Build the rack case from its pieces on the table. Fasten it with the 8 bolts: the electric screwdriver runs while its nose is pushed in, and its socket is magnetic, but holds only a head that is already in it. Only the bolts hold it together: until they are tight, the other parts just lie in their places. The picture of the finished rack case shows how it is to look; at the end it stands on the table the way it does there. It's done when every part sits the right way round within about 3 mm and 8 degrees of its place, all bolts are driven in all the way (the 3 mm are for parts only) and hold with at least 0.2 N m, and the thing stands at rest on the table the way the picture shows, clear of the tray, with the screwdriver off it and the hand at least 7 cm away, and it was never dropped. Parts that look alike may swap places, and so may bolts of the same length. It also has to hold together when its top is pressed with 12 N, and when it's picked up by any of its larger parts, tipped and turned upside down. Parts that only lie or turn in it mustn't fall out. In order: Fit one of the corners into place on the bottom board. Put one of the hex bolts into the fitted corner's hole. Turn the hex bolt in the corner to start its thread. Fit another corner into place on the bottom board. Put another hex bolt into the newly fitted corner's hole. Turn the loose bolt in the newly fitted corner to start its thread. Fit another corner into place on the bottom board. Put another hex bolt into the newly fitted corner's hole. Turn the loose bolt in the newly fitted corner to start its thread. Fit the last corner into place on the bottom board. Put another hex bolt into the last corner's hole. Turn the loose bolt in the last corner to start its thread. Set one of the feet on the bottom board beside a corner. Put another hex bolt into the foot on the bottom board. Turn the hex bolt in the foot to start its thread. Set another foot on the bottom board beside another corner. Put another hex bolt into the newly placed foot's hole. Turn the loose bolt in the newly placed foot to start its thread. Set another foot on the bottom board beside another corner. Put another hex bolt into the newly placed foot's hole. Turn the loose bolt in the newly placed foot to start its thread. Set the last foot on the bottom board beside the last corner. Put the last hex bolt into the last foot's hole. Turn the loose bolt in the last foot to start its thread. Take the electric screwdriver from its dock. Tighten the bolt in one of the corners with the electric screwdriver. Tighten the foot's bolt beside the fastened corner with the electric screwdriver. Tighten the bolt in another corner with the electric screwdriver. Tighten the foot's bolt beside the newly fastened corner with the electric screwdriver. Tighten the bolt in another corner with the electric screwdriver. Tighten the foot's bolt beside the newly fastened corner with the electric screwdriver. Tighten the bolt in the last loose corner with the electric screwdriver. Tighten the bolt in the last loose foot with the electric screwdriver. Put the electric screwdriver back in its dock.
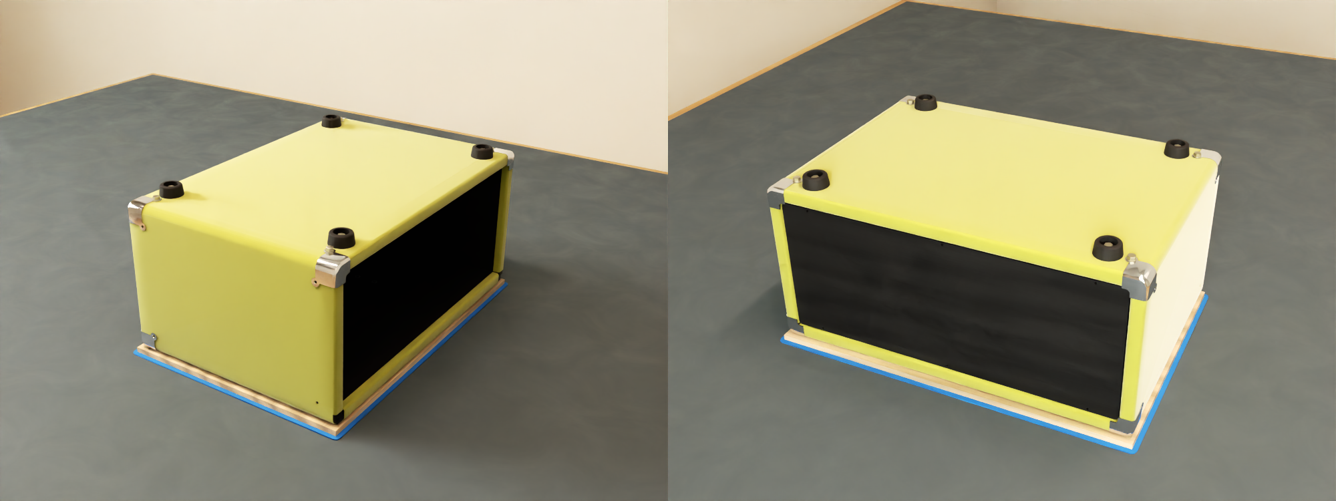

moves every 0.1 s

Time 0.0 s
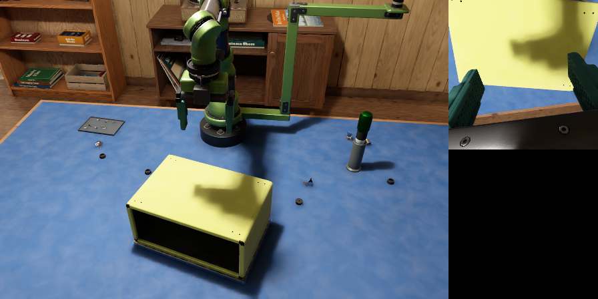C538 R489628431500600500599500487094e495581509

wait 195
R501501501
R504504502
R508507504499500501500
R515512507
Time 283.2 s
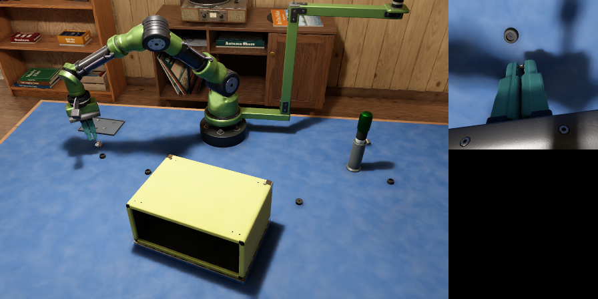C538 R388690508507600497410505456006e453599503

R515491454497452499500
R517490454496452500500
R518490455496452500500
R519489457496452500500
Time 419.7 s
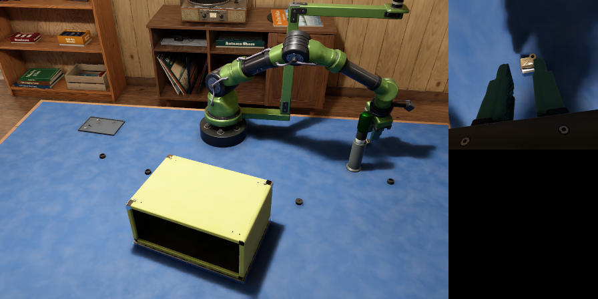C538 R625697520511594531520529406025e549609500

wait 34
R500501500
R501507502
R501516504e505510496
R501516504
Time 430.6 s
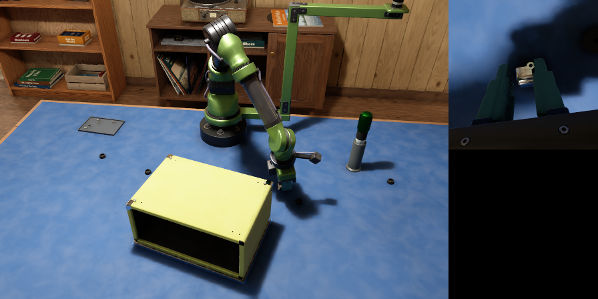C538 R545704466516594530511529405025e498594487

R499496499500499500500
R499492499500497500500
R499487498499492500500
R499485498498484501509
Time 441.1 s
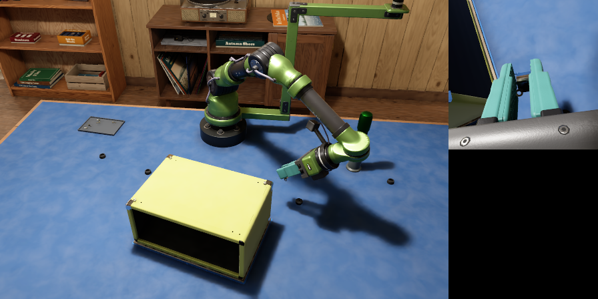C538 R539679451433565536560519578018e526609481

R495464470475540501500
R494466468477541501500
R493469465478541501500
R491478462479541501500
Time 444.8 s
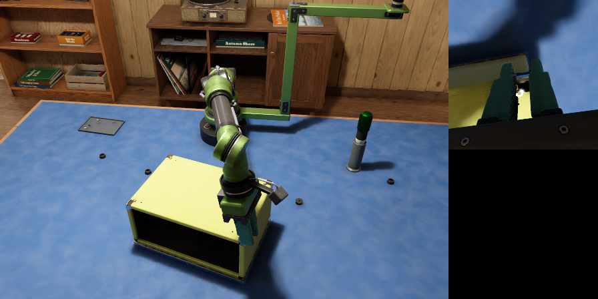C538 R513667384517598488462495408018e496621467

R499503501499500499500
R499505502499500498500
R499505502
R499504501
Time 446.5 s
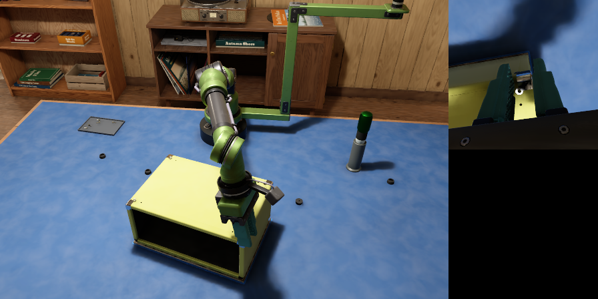C538 R512669385519597487462495408024e492616470

R500499500
R500496501499500500500
R500493500
R501494495499500500500
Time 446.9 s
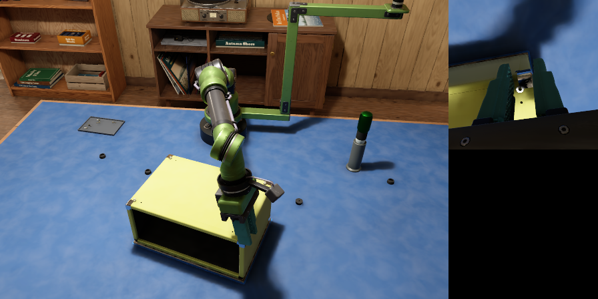C538 R512668385519597486462494408024e492615470

R503497491498500500500
R504501489
R505503488498500499500
R503506491
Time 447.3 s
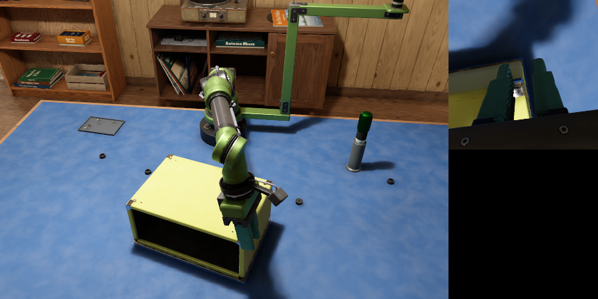C538 R513668381519597484462492408024e495622467

R501506495
R498505498
R496503500
R496501501
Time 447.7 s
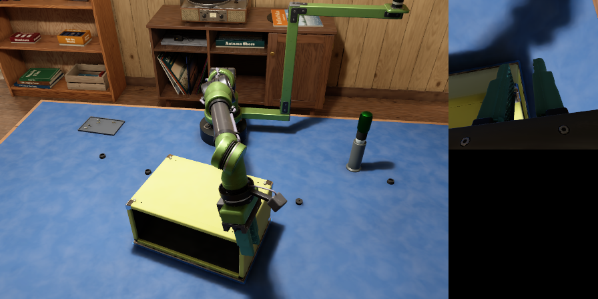C538 R513670379520597484462492408024e495624466

R497500501
R497500501
R497500501
R498499501
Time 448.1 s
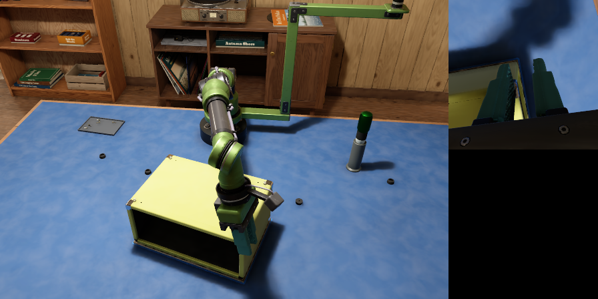C538 R512670380520597483462492408024e494622467

R497499501
R496499502
R495499503
R495499503
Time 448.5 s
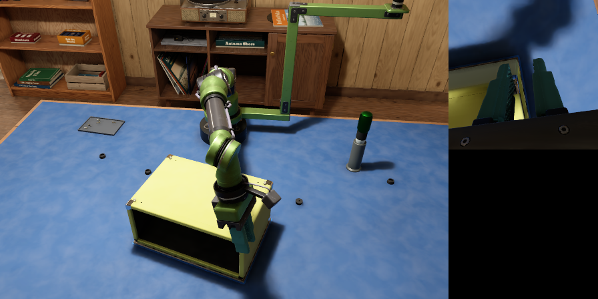C538 R510669381520597483462492408024e493620468

R497501504
R499500504
R499500504
R500501503
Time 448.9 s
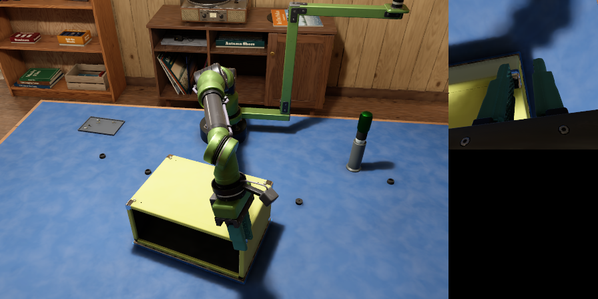C538 R509669382520597483462492408024e491617469

R501501502
R501498502
R501496502
R501492501
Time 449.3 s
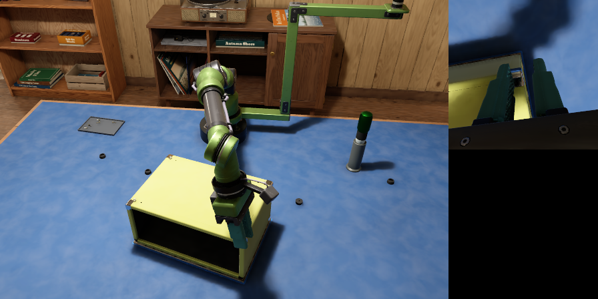C538 R510668383520597483462492408024e491616470

R501490501
R496490505
R489491511
R486492515
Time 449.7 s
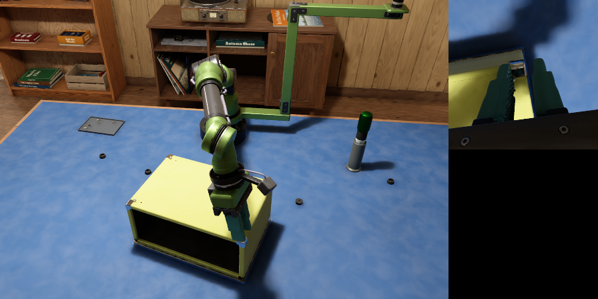C538 R508664386520597483462492408024e489612473

R486493515
R491495510
hold
hold
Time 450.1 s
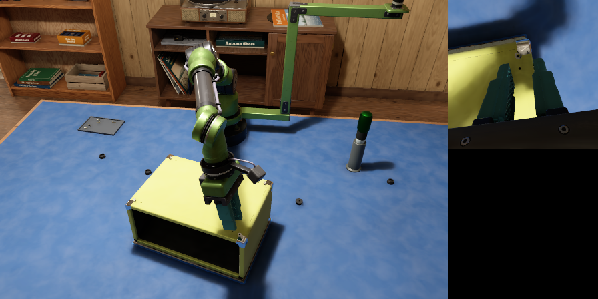C538 R504662390520597483462492408024e486606477

hold
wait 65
R499499501
R498497502500500501500
R495496506e494494506
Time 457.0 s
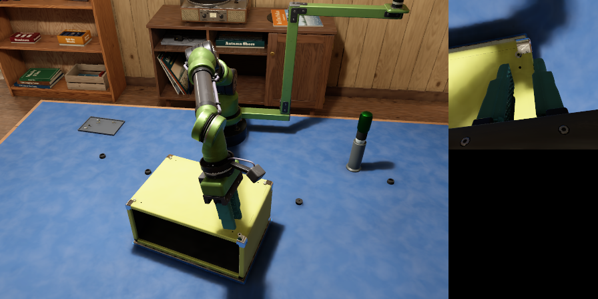C538 R504661390519597483462492408024e486605477

R490496511499500501500
R482498518498501502500
R476500525498500503500
R471501532498500504500
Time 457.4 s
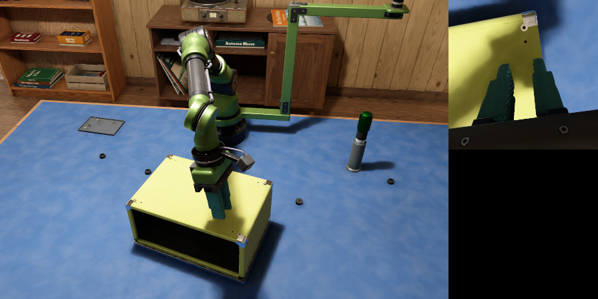C538 R497661398516597481462488408024e481597486

R467502537497500504486
R463502540497500505500
R461502541498500505500
R462502540499500505500
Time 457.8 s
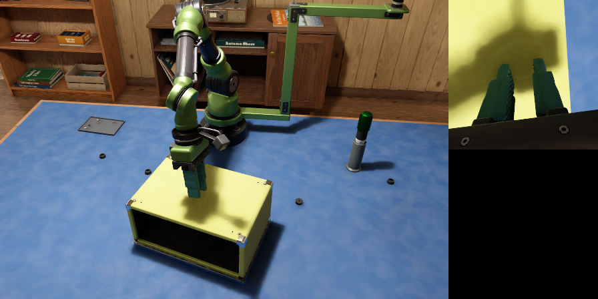C538 R481661415509597476463481409024e479586504

R462502539499500505500
R461502538499500506500
R460502537500500506500
R457503534501500506500
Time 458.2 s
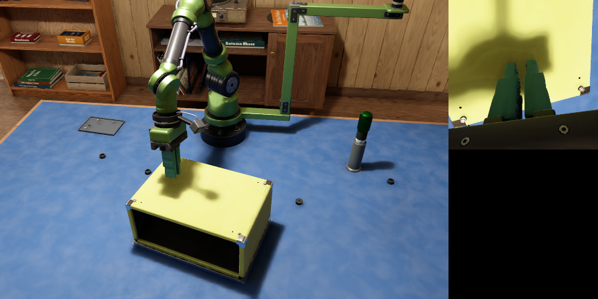C538 R465662432501597475465477409010e482580518

R454503530501500506500
R453505527501500506500
R453507526501500506500e493499509
R454511528501500506500
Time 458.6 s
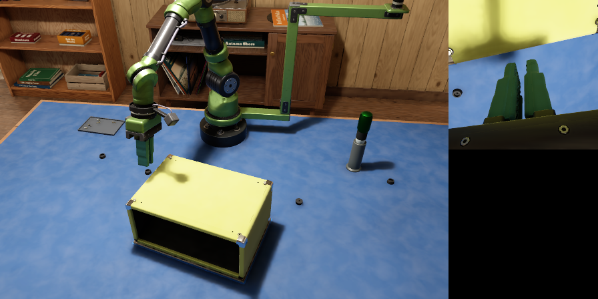C538 R445664445493597476467475409010e481578523

R455512530501500506500
R457513532502500505500
R457513533502501505500e496501500
R459513536503501505500
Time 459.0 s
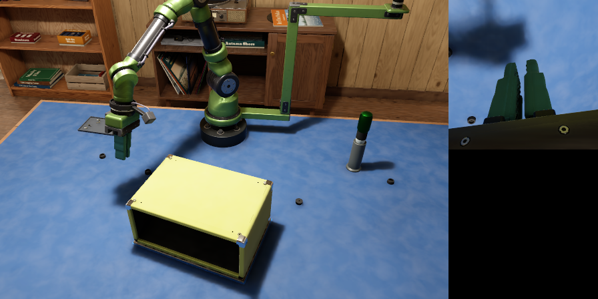C538 R426670459486597478469475409010e478579525

R462511538503500505500e497501501
R463511541503500504500
R466510542503500504500e495501501
R467510545503501505500
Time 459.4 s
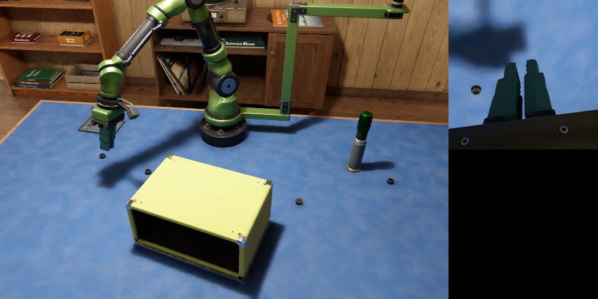C538 R410675477480596482470477407010e476579526

R470510546504500505500e495501500
R472513548505500504500
R475515547505500504500e491503497
R477514550505501504500e491504496
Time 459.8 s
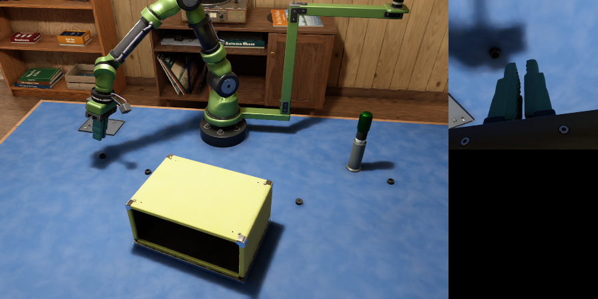C538 R398680498474596489471481406010e473580526

R479513550505500503500
R478512550505500503500e486506496
R476512549506501503500e483508491
R472512545506501503500e478512489
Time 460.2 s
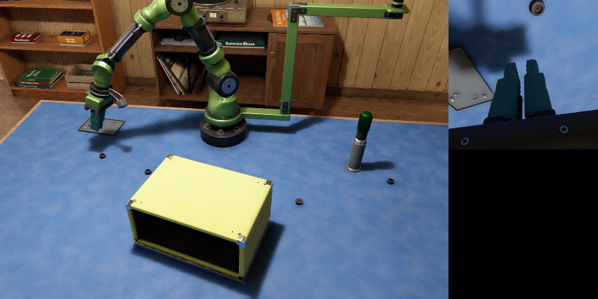C538 R389686520470595496472487405010e467583524

R468513543506500502500e472516488
R466513540507500502500e470520488
R466512538507500501500e469523488
R471512534505500501500e472523490
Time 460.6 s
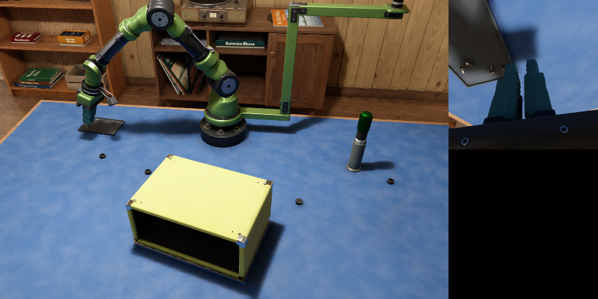C538 R375692538468595505471496404010e454591519

R477512528504500501500e476521492
R484512520503501501500e482518493
R490511512
R495509505501500500500e492510495
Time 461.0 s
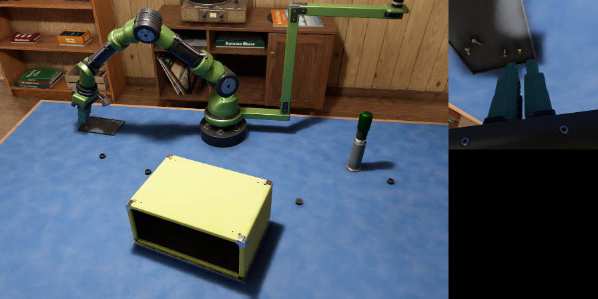C538 R367697548468594509471499404010e445599517

R498506501
hold
R500501500
hold
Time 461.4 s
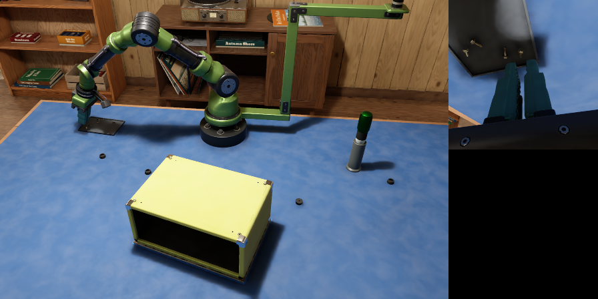C538 R367698548468594510471500404010e444601516

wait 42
R500500500499502500500
R500498501498508501500
R500497501495517502505
R501498502491528503500
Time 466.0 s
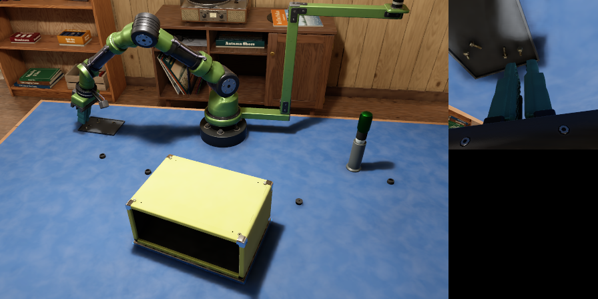C538 R367698548467594510459496409010e444601514

R501498502488536503500e499509483
R500497502487542504500
R500497502486545505500
R501498503486546505500
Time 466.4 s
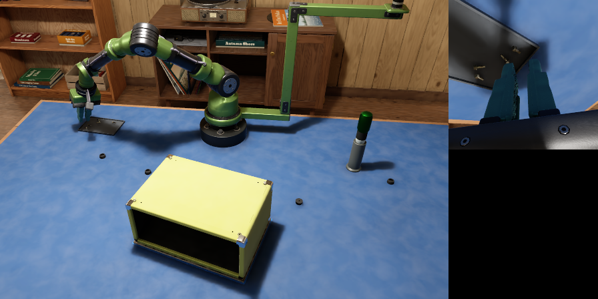C538 R367697549468594512415478451015e444606507

R501499503486546505500
R500498503486546506500
R500498503486546506500
R500499502486546506500
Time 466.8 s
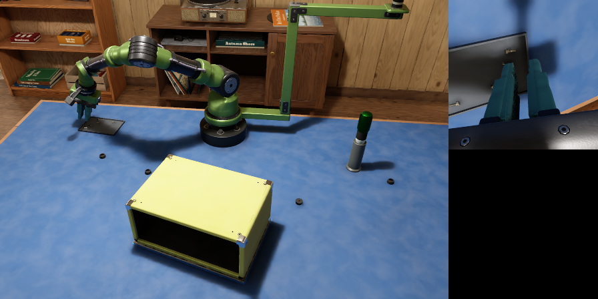C538 R368696551469594515408467522015e443612500

R500500503486546506500
R501500502487545507500
R501499502487546507500
R500499502487546507500
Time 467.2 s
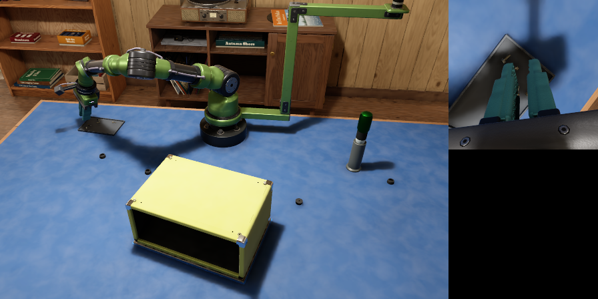C538 R368696551470594517449469580015e442619494

R500499503487546507500e497521489
R500499503487546508500
R500500503487545508500
R500501503488542508500
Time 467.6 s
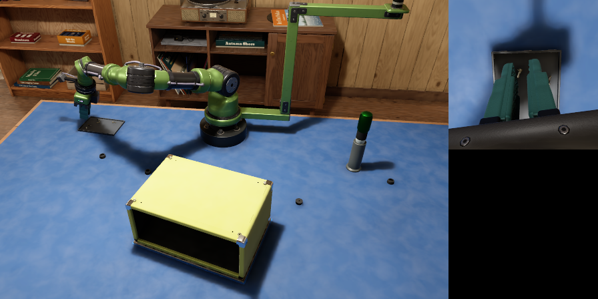C538 R368695553471594519516485598015e441628491

R500502502490536507500
R500505502492527505500
R500507502495517503500
R499507502498508501500
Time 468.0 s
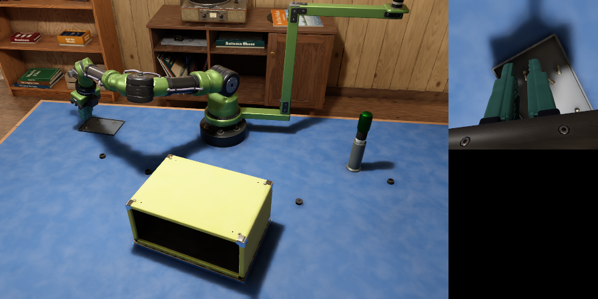C538 R368697553472594520556499583015e440633489

R499505501
R500503500500501500500
hold
hold
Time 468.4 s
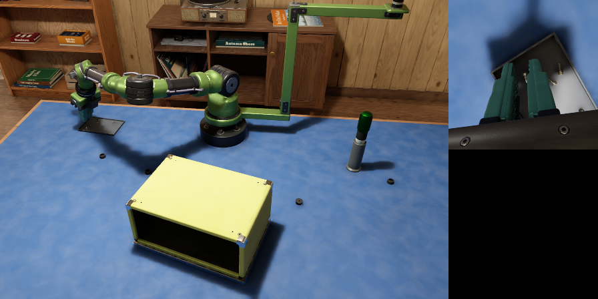C538 R368699554472594520558499581015e440634489

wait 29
R499501500500499500495
R498508501500496500500e497505501
R497515501500494500500
R498514501500495500505
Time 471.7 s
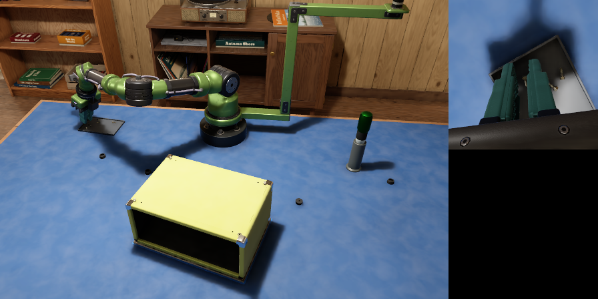C538 R367702554471594519554499584013e438636490

R499510500
R499506500
R500503500
hold
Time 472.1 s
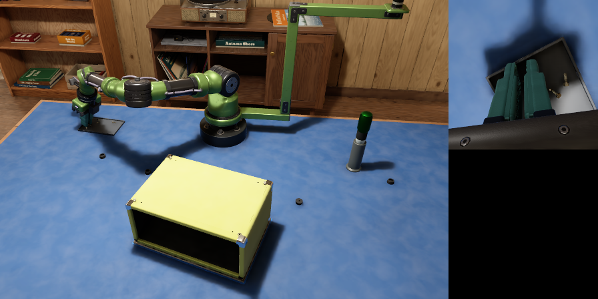C538 R367705554471594518552500585010e438637490

R500500500
R500500500500500500497
R500500500500500500504
hold
hold
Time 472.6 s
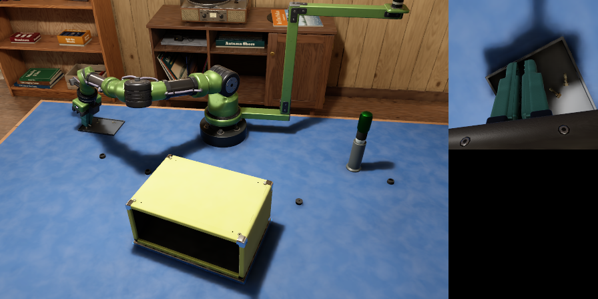C538 R367705554471594518552500585006e438637490

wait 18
R500498500
R501494499500498499500
R503490493501493497500
R506487485502485494500
